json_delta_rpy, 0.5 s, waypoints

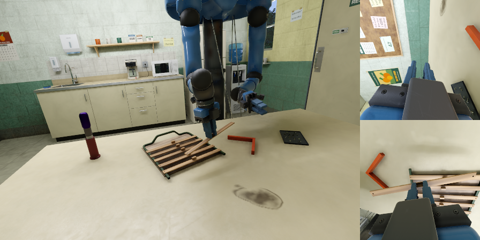R 548 -277 119, -4 16 -99, 42 -89 -16, 17. L 502 -15 175, 99 1 -13, -13 23 -97, 22. Base. Camera 1150 -503 412, -93 16 -33, 20 98 -8

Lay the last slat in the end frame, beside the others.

{"right": {"position": {"x": -148.7, "y": -127.8, "z": -48.4}, "rotation": {"roll": -6.6, "pitch": -1.7, "yaw": -5.0}, "grip": 0.00}, "base": {"forward": 0.0, "left": 0.1, "turn_left": 0.0}}
